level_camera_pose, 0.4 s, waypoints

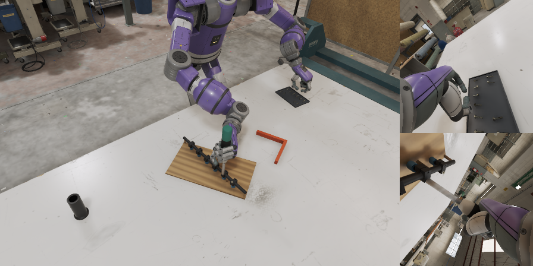R 32 670 583, -84 4 -53, 54 3 -84, 0, tips 35 64 103, 20 37 69, 5 36 68, -9 33 62. L 506 811 1154, 2 100 -2, -79 3 62, 3, tips 17 -34 107, 18 -61 108, 7 -43 74, -10 -40 66. Base. Camera 1596, 0 69 72, 100 -1 0
R508667396416504447554503416000t500500500i500500500m500500500r500500500 L626703538502600498421503562003t500500500i500500500m500500500r500500500 B500500500

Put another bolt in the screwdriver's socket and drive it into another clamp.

R504669399416509446553488416000t499501499i502509489m500507490r500510492 L625706536502600498421503562004t500500499
